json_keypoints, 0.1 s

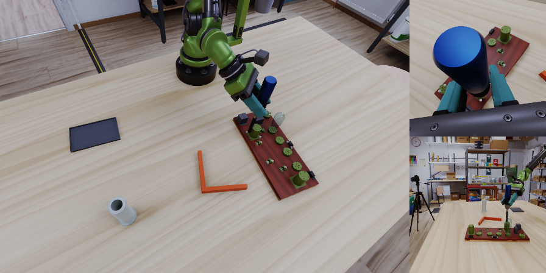R 382 -15 167, 61 45 -65, 60 -80 0, 36. Camera 622 -380 588, -45 34 -83, 52 85 7
{"arm": {"points": [308.8, -69.2, 245.4, 365.3, 7.4, 167.1, 398.9, -37.9, 167.3]}}

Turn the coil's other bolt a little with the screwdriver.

{"arm": {"points": [301.7, -71.8, 239.1, 368.9, -9.5, 161.0, 381.2, -26.1, 161.0]}}
